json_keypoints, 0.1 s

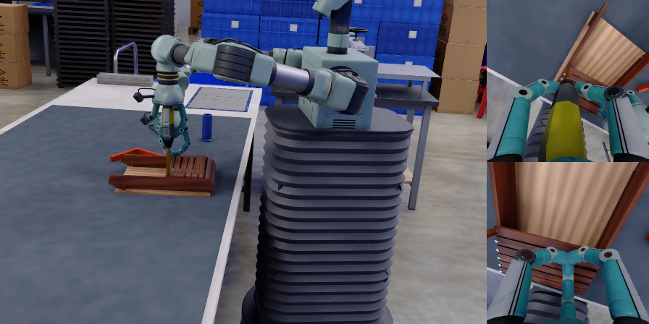R 526 4 75, 1 10 -99, -34 -94 -10, 0, tips 0 -6 132, 5 2 132, -6 4 132. L 537 130 184, 0 3 -100, 82 -57 -2, 26, tips 0 20 144, 19 -12 145, -18 -11 144. Base. Camera 492 1696 652, -11 -94 -33, -99 10 5
{"right": {"points": [524.7, -8.5, 194.5, 529.4, 13.0, 76.1, 522.6, -5.7, 74.1], "thumb": [0.0, -6.0, 131.7], "index": [5.5, 2.4, 131.6], "middle": [-6.1, 3.9, 132.1]}, "left": {"points": [536.8, 126.0, 304.3, 555.6, 116.8, 183.8, 517.4, 143.1, 184.8], "thumb": [0.0, 20.0, 144.3], "index": [19.2, -12.1, 144.6], "middle": [-17.5, -11.4, 143.8]}, "base": [0.0, 0.0, 0.000]}

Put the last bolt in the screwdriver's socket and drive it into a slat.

{"right": {"points": [525.4, -8.3, 194.2, 529.9, 13.1, 75.8, 523.2, -5.6, 73.8], "thumb": [0.0, 0.9, 126.6], "index": [-4.3, -2.6, 124.3], "middle": [3.9, -2.3, 124.0]}, "left": {"points": [537.2, 127.4, 289.1, 549.0, 122.4, 168.7, 522.9, 140.6, 169.6], "thumb": [0.0, -3.0, 130.3], "index": [-12.8, 7.9, 121.6], "middle": [11.5, 6.6, 122.8]}, "base": [0.1, 0.2, 0.000]}
